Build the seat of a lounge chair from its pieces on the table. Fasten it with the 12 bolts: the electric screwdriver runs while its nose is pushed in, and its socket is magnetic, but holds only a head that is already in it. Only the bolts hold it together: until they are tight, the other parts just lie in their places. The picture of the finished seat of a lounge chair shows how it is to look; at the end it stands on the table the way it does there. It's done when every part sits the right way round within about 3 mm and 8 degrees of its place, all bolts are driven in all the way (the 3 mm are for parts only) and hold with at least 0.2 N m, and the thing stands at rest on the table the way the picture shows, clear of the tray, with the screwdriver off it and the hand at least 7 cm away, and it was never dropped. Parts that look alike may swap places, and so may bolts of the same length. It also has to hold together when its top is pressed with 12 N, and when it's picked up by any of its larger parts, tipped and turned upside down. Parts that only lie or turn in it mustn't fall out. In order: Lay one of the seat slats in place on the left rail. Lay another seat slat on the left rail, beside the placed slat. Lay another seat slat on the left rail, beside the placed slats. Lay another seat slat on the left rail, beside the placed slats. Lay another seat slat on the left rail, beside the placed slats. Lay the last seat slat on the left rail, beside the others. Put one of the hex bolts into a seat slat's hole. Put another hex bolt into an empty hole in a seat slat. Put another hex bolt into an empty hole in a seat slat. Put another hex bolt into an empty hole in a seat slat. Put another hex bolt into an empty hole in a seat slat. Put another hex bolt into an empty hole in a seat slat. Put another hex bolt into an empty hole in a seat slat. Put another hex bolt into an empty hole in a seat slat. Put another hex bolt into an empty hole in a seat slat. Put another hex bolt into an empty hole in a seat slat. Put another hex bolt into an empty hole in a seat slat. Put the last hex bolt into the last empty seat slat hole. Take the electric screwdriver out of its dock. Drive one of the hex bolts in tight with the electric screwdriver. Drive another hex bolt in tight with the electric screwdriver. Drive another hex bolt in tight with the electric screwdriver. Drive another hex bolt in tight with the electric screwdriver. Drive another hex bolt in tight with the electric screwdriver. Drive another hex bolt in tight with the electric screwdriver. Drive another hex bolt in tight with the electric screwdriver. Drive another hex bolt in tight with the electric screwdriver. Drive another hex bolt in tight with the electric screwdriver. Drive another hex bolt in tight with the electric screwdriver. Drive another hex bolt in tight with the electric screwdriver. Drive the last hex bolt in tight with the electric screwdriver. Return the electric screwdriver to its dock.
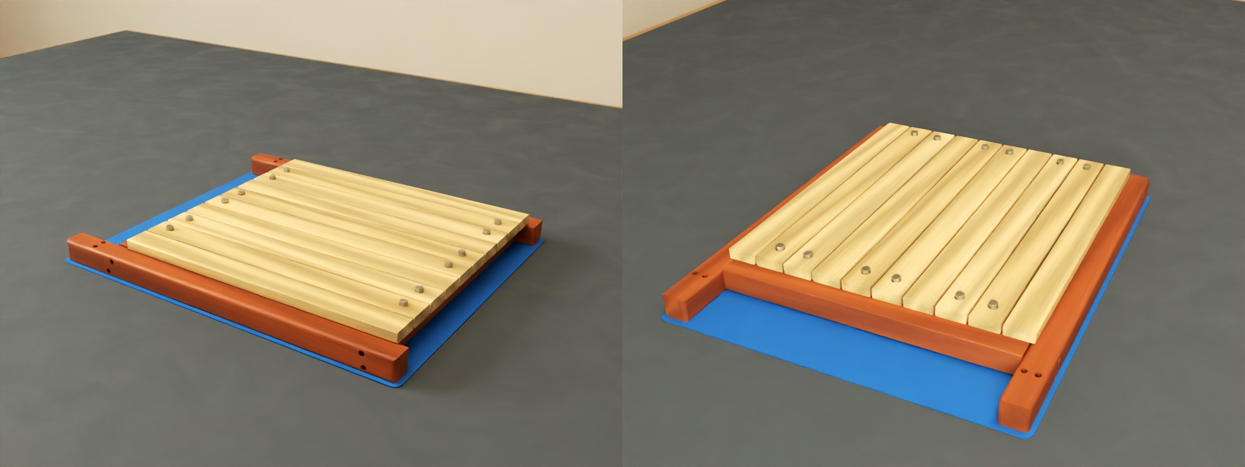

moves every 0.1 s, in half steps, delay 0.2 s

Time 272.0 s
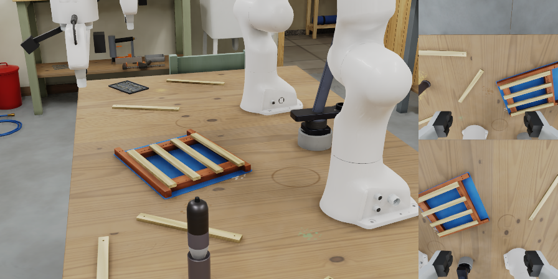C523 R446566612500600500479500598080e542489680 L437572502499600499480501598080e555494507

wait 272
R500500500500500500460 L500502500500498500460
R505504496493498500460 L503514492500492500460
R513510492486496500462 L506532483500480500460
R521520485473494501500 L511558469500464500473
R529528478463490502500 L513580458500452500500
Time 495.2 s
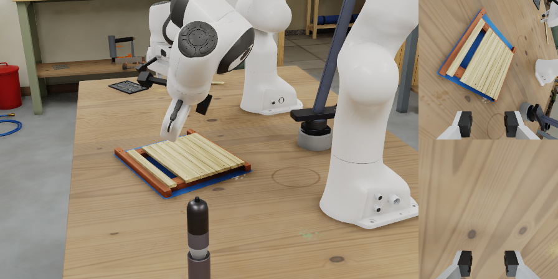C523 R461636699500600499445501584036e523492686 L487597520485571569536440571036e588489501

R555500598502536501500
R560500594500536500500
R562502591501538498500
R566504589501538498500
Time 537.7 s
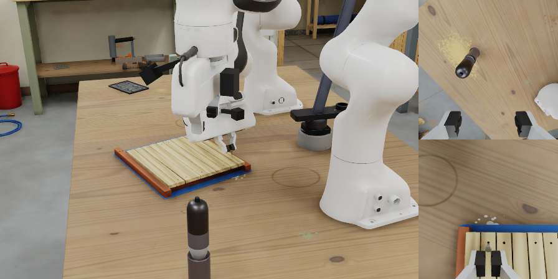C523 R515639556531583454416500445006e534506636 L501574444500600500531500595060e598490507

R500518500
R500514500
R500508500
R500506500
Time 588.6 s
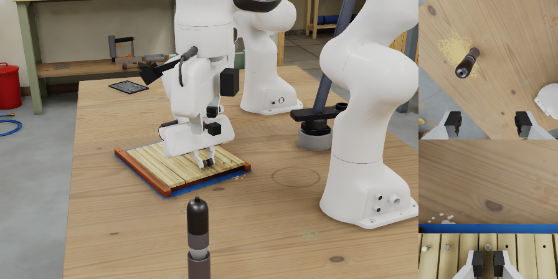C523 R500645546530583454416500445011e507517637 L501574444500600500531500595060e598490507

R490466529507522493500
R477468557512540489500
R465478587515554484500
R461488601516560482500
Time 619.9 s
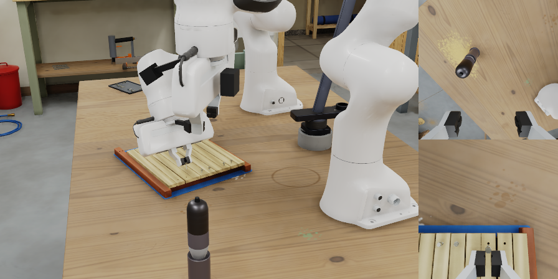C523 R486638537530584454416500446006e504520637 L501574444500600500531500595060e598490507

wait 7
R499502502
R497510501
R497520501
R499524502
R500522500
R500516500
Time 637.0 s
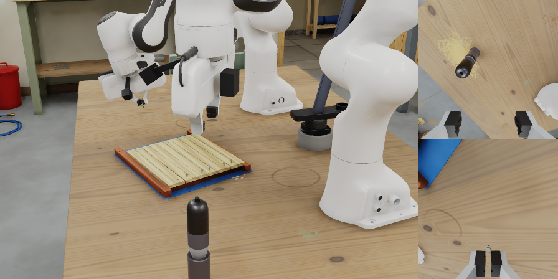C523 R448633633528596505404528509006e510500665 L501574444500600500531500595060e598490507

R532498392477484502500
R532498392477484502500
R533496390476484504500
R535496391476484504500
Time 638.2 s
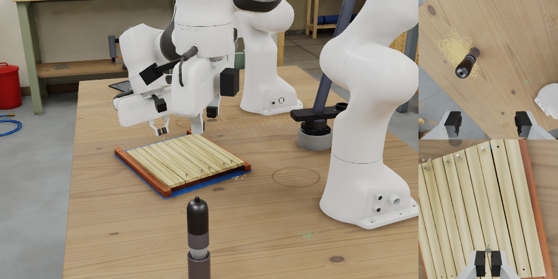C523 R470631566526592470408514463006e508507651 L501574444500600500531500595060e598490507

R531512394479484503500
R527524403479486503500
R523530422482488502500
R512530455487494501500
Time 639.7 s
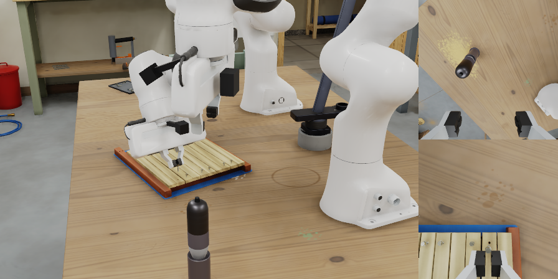C523 R481638534530584454416500446006e499523638 L501574444500600500531500595060e598490507

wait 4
R500502500
R498508499
R498516499
R498524499
R500526500
R500520500
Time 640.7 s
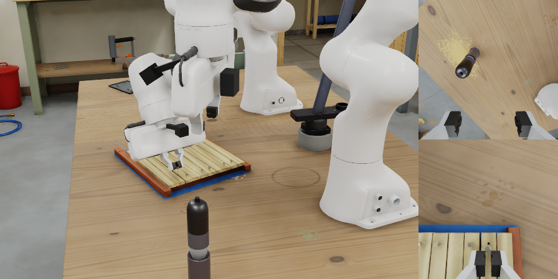C523 R481640533530584454416500446006e499524637 L501574444500600500531500595060e598490507

R500510500
R500506500
R500506500
R500506500
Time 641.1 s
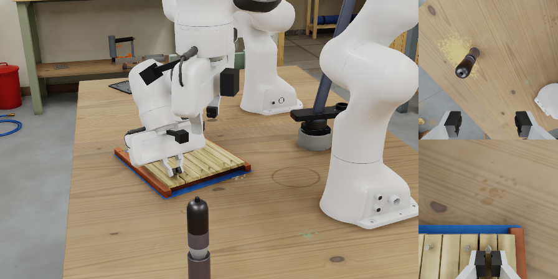C523 R481644533530584454416500446006e497527636 L501574444500600500531500595060e598490507

hold
hold
hold
Re482506512
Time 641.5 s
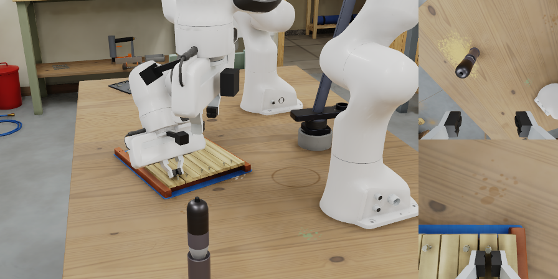C523 R481645533530584454416500446006e497527636 L501574444500600500531500595060e598490507

R500498500500500500514
R500500500500500500505
hold
hold
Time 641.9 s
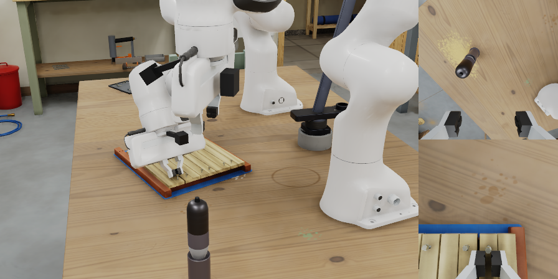C523 R480645533530584454416500446006e495528637 L501574444500600500531500595060e598490507

hold
hold
hold
hold
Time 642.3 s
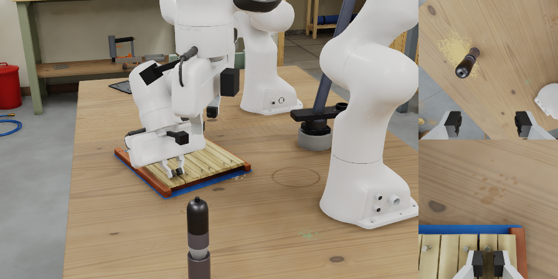C523 R480645533530584454416500446011e495528637 L501574444500600500531500595060e598490507

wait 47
R500498500
R500492500
R498482503
R494470513503502499500
R490464529508506498500
R482468560513510499500
R474478588518512498500
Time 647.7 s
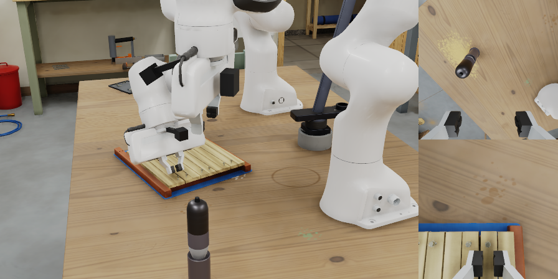C523 R480641535530584455416501446011e496526639 L501574444500600500531500595060e598490507

R467486602521514497500
R466492604521514497500
R466498604521514497500
R463500605523516498500
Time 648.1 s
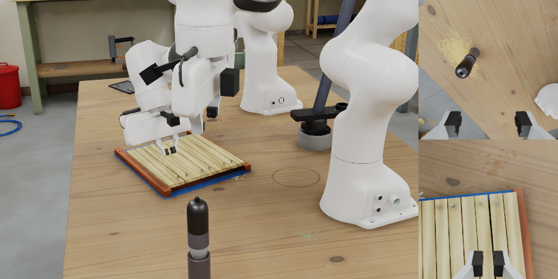C523 R475636550527588462411507454011e500515646 L501574444500600500531500595060e598490507

R464502603523516498500
R463504605523514498500
R463504607522514495500
R463504607521514497500
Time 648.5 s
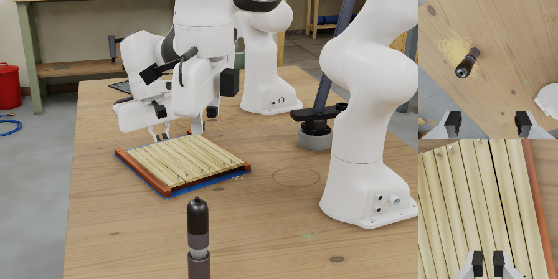C523 R468636572524593472407514466011e505508653 L501574444500600500531500595060e598490507

R463504607523514498500
R464504606523516498500
R463502605521516497500
R463502605521514497500e506492513
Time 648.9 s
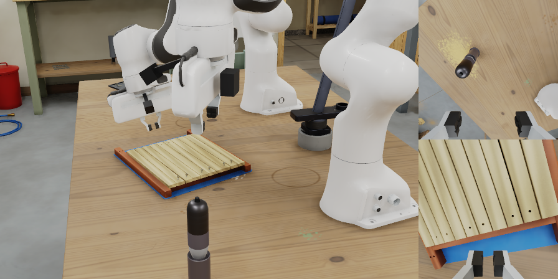C523 R460637594524596484404520479011e507504658 L501574444500600500531500595060e598490507

R464502603523514498500
R468504601523516498500
R467506605524516496500
R466504607523514498500
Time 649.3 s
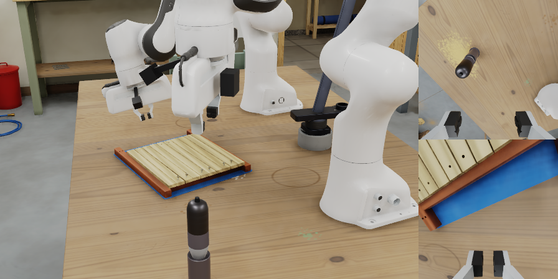C523 R452637615524597495403524493011e508502662 L501574444500600500531500595060e598490507

R466502607521514497500
R466502604521516497500
R466504604523516498500
R468504604523514498500
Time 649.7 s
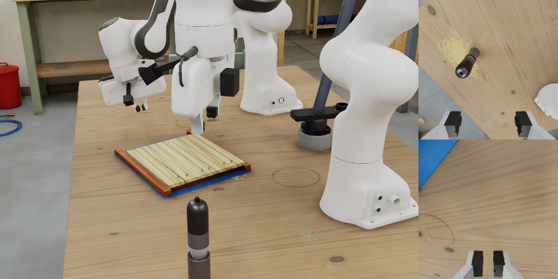C523 R446638637526596507404526507011e506502665 L501574444500600500531500595060e598490507

R466502604523514498500
R463498605521514497500
R466498604521514497500
R467500605523516498500
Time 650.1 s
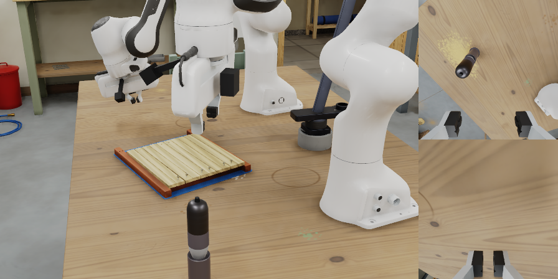C523 R439638659530594518406525522011e503503668 L501574444500600500531500595060e598490507

R467502605523514498500
R464502606523514498500
R463502605521514497500
R463502605521514497500
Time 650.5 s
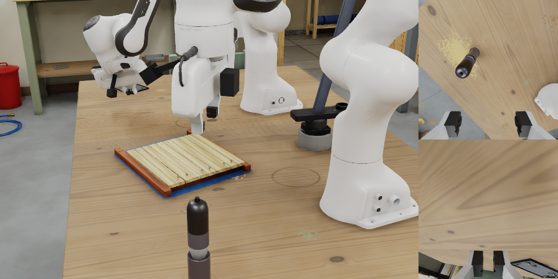C523 R432638680534590529410523536011e498506671 L501574444500600500531500595060e598490507

R466502604523514498500e464534500
R467502602523514498500
R467500602522514500500
R466500604522516500500
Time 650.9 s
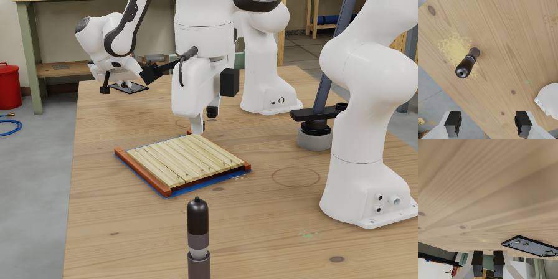C523 R424638702539584538415518549011e490512672 L501574444500600500531501595060e598490507

R465502601523514498500
R465506601521514497500
R468512601521514497500
R470520597521514497500
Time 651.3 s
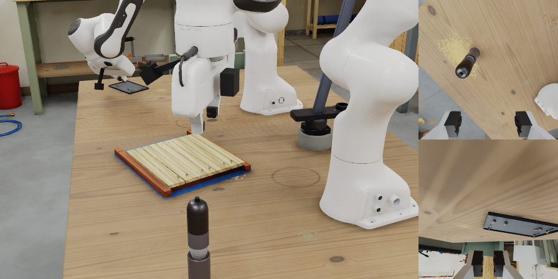C523 R417638724545577545421511560011e482521675 L501574444500600500531501595060e598490507

R473534582520512499500
R478542567517510499500
R488538537510506499500
R494526513506502499500
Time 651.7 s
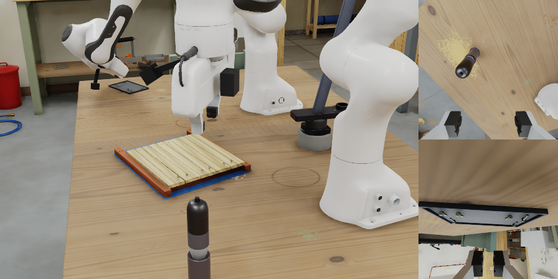C523 R410642743552569550428503569011e473535679 L501574444500600500531501595060e598490507

R497512501
R499506497
hold
hold
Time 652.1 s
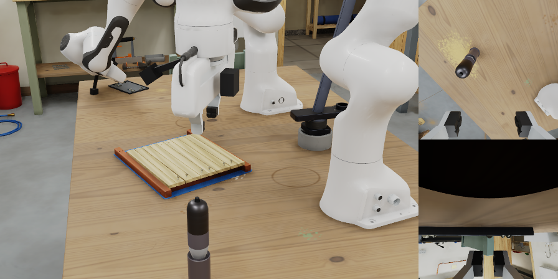C523 R409647748554566552430500572011e470542681 L501574444500600500531500595060e598490507

hold
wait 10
R500502500499506502500
R499508502501516503500
R499512504502520501500
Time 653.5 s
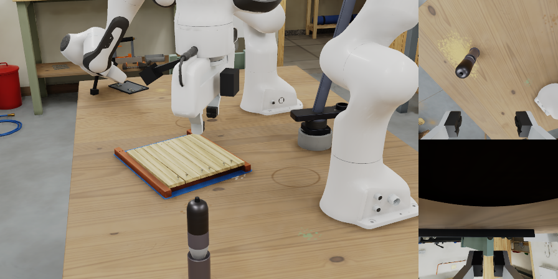C523 R409648748554566552430500572011e470542681 L501574444500600500531500595060e598490507

R499516502
R499512502
R501508498
R500504500
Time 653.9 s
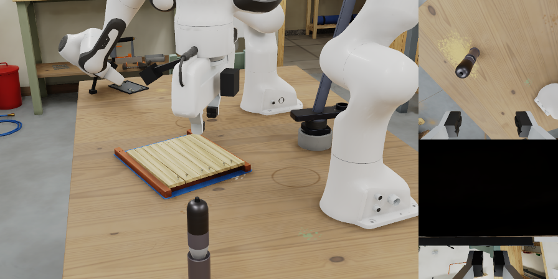C523 R409650749558567547438499578011e468546683 L501574444500600500531500595060e598490507

hold
hold
hold
hold
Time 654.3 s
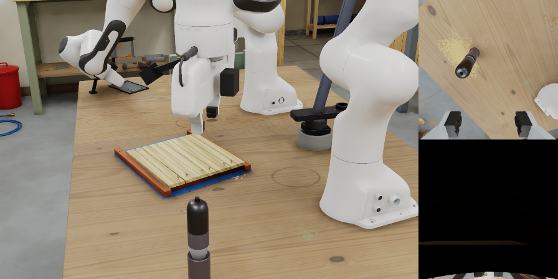C523 R409651749558567547438499578011e468547683 L501574444500600500531500595060e598490507

R500500500500500500489
hold
hold
hold
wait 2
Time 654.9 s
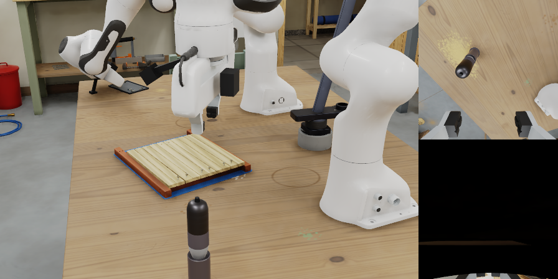C523 R409651749558567547438499578006e468547683 L501574444500600500531500595060e598490507

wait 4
R500498500
R500492500
R498484499
R501468496495496504500
R503452488493490507500
R515440467490482512500
R530444439485478516500
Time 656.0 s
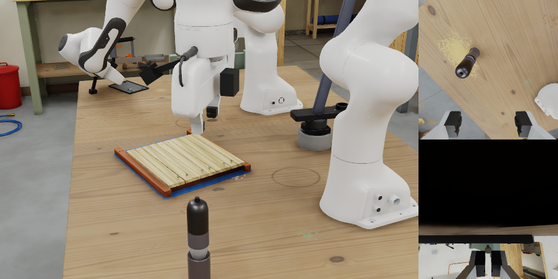C523 R409648748557568547437500578006e469544683 L501574444500600500531500595060e598490507

R544454419482474517500
R550470409480474516500
R551484404480476516500
R551492407479476515500
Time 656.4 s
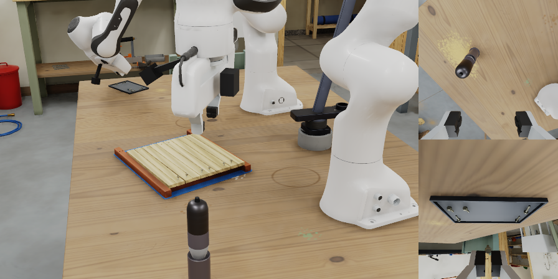C523 R414637738542577548426499567006e481523678 L501574444500600500531500595060e598490507

R551496407477476514500
R551498404476474511500
R546496404476474511500
R543496404476474511500
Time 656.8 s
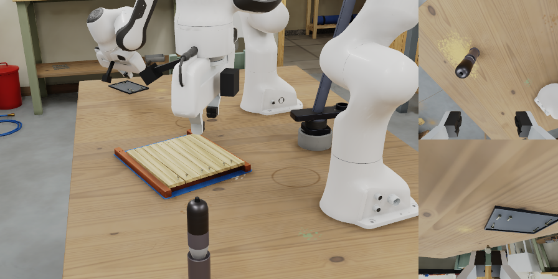C523 R425634718524588542414499552006e496507677 L501574444500600500531500595060e598490507

R545496405475476510500
R548498400474476507500
R548498400475474505500
R548500400473474504500
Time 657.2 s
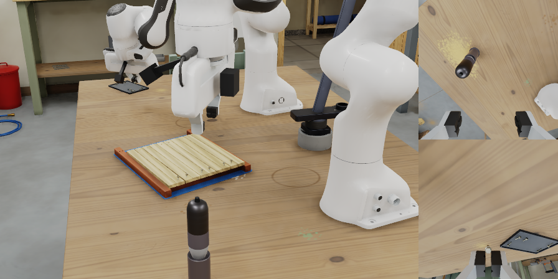C523 R435633697509595530406498534006e508499679 L501574444500600500531500595060e598490507

R549500403473474504500
R547500406475474502500
R546500408473474501500
R547502406474474500500
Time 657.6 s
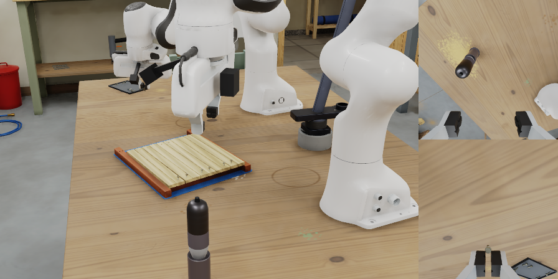C523 R445633676501599513401499516006e517494679 L501574444500600500531500595060e598490507

R548500405474476500500
R549498403475474498500
R547494402473474497500
R548496400474474495500
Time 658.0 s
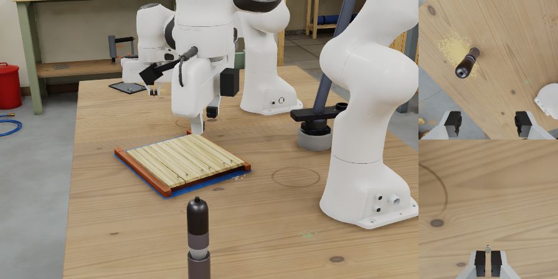C523 R455633657499600495400499497006e523493677 L501574444500600500531500595060e598490507

R547496402476474494500
R551496404475474491500
R551498404475474491500
R552500402475474491500
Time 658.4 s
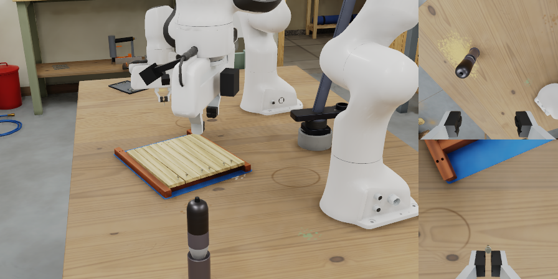C523 R466632636504597477402499478006e526492672 L501574444500600500531500595060e598490507

R553504403476474489500
R553504403476474489500
R547514414477476487500
R539524425479478489500
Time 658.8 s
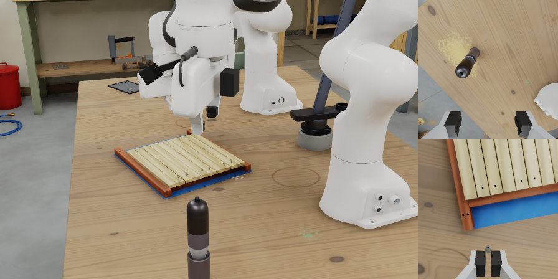C523 R477632616516591463408500460006e526493668 L501574444500600500531500595060e598490507

R523530453487486491500
R510526480493494496500
R499516497
R498506503498500499500
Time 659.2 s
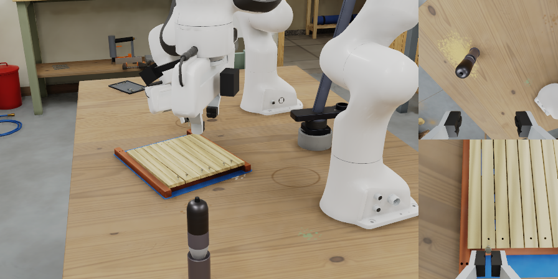C523 R485636601529584455416500446006e519497662 L501574444500600500531501595060e598490507

hold
R499502502
hold
hold
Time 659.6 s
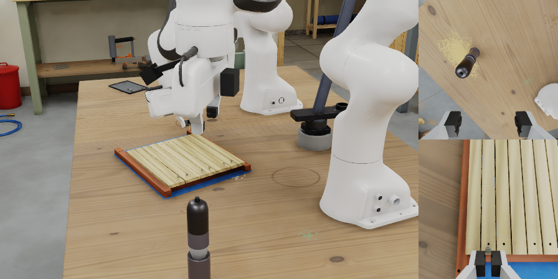C523 R485638601530583454416500445006e517498661 L501574444500600500531500595060e598490507

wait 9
R500502500
R499506502
R499514502
R499520502
